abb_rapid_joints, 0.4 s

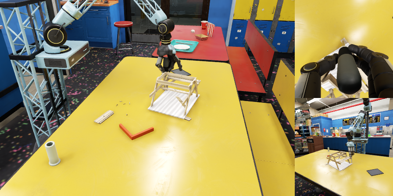R joints -31 45 -36 100 37 45 -58, 750 69 154, 3 3 -100, 82 57 4, 23, tips 0 -21 175, 30 19 177, 0 25 178, -30 95 176. Torso joints 509. Base. Camera 826 -1326 729, -12 86 -49, 99 14 -1
MoveAbsJ [-30.6,44.5,-35.6,100.0,37.2,45.4,-58.5], vmax, fine, tool0;
g_MoveTo 22.8;
Set_thumb [0.0,-21.4,175.3];
Set_index [30.3,19.0,177.3];
Set_middle [0.0,24.8,177.7];
Set_ring [-30.3,94.6,176.2];
Set_torso [509.3];
Set_base [0.0,0.0,0.0];

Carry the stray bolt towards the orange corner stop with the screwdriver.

MoveAbsJ [-24.7,43.2,-27.4,97.5,29.6,46.0,-88.8], vmax, fine, tool0;
g_MoveTo 8.0;
Set_thumb [0.0,1.6,165.3];
Set_index [30.3,-2.3,167.7];
Set_middle [0.0,7.0,171.7];
Set_base [0.0,0.1,0.0];
